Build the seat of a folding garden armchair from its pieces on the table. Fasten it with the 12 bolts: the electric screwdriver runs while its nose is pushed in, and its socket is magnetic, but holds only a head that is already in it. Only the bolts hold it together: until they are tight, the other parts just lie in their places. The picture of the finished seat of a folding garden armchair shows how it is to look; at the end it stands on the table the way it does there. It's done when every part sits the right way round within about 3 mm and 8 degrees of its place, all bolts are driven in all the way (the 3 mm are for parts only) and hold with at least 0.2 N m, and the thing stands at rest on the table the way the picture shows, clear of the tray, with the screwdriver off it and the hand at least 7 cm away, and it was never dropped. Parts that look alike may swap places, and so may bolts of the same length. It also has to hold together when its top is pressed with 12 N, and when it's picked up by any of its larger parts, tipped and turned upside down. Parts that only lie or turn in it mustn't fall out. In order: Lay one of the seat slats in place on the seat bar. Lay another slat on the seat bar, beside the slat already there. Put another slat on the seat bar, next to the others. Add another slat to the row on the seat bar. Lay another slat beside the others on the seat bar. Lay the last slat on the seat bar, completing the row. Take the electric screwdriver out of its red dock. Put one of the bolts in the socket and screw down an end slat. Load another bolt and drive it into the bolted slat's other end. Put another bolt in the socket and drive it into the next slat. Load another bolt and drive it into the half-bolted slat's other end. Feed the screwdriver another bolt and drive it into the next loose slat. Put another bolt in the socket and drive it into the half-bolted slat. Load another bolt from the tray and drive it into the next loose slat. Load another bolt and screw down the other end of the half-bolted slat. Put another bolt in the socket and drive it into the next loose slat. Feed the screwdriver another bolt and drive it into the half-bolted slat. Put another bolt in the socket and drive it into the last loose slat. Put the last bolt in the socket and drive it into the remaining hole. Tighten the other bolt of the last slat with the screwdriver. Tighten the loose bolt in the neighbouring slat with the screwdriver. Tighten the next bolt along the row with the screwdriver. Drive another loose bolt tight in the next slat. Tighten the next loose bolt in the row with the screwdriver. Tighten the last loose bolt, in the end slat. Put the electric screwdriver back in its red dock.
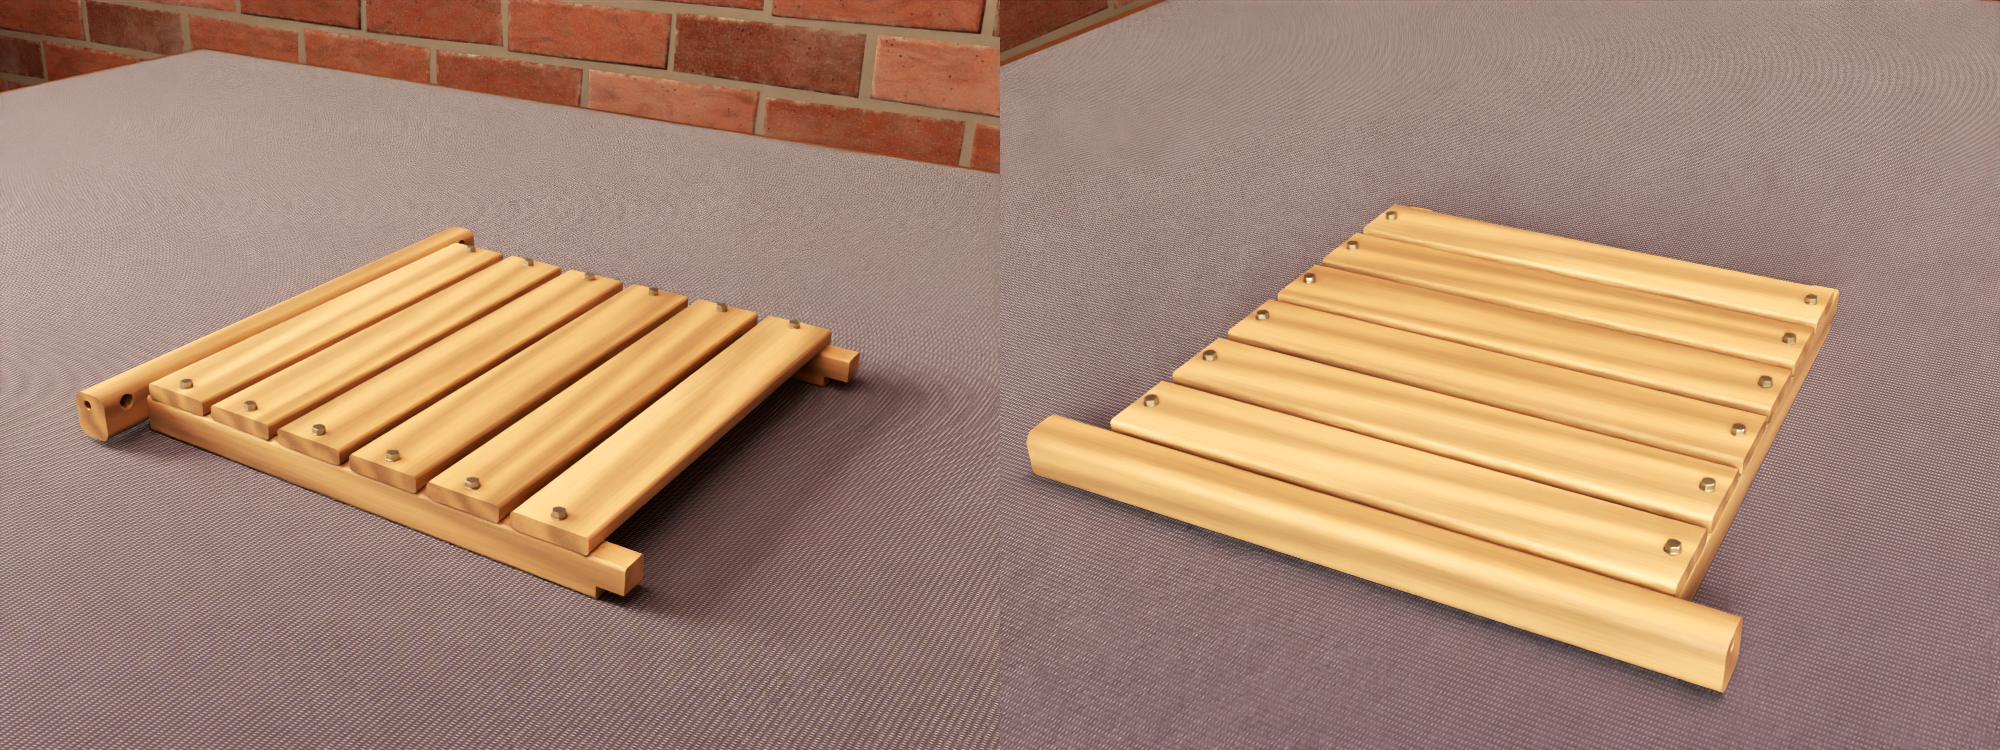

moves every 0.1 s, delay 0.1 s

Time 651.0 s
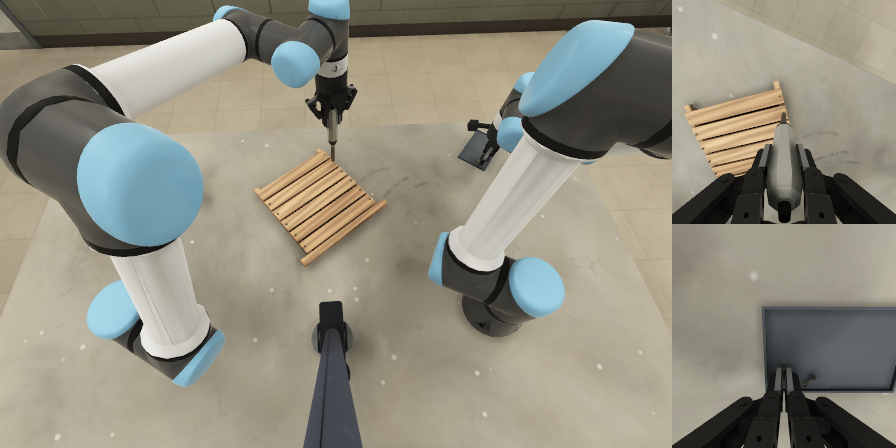C563 R621706410500600500561500580002 L499658408501600500591499541027

R500495500
R500487501 L500501500
R499480500 L500501500
R493473498500500500500 L500501500
R486469496501500501500 L500501500
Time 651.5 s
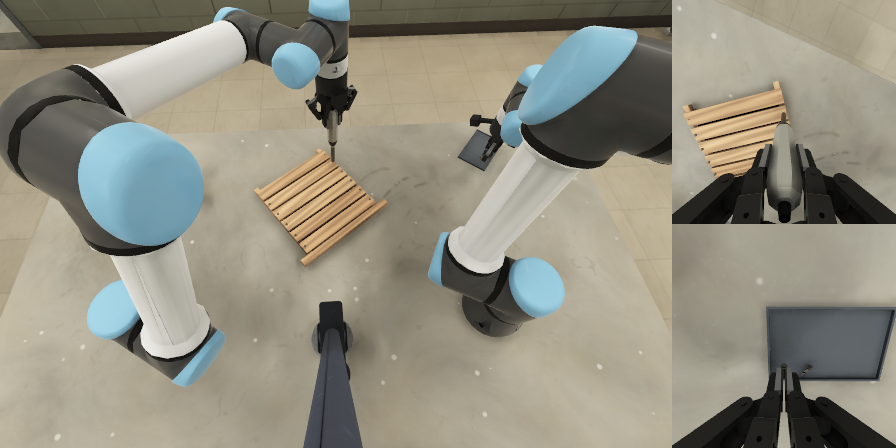C563 R620700409500600500561500580002 L499659408501600500591499541027

R476470493504500502500 L500501500
R465475489507499503500 L500501500
R457482487508499504500
R453486486509498506500 L500500500
R451490485510498508500 L499500500
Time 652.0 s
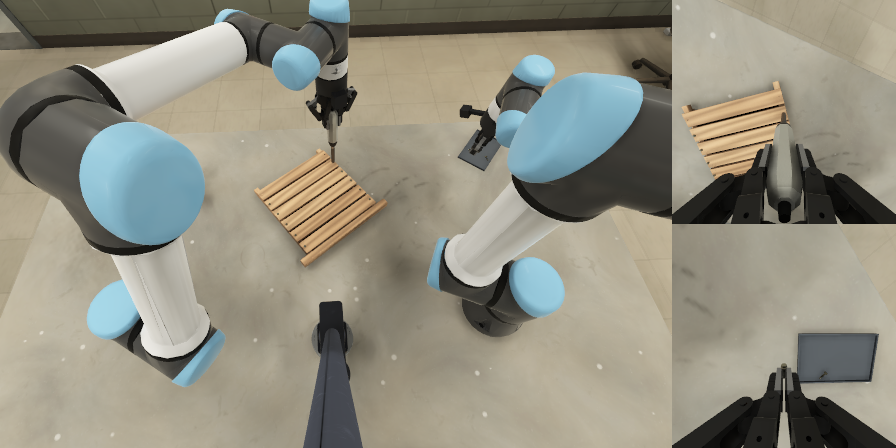C563 R603686405496599511560493580002 L499660408501600500591500541027

R450493485510498508500 L499501500
R450496486509497509500 L499500500
R450497486508496510500 L499500500
R449497485508496510500 L499500499
R449498485507496510500 L500500498
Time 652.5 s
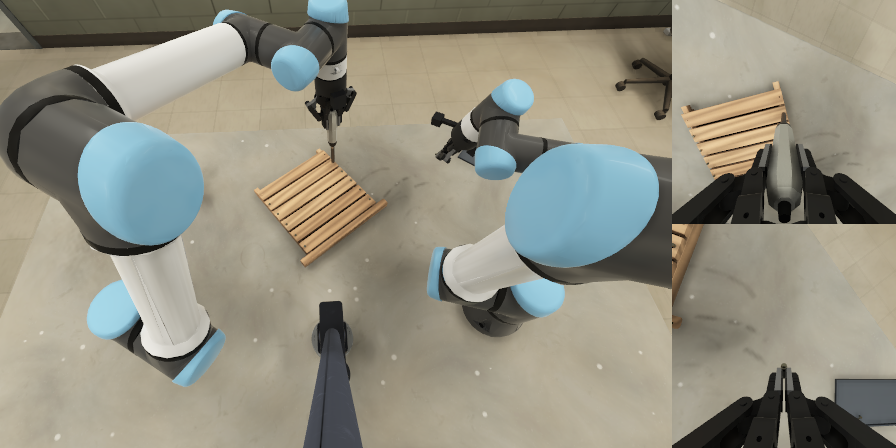C563 R575683397480594528557488581002 L499660408501600500591499541027

R448500485506496511500 L502500499
R448501485506495512500 L503500501
R449502486505495512500 L501500502
R449503486504495512500 L499500502
R449505486504494512500 L498501501
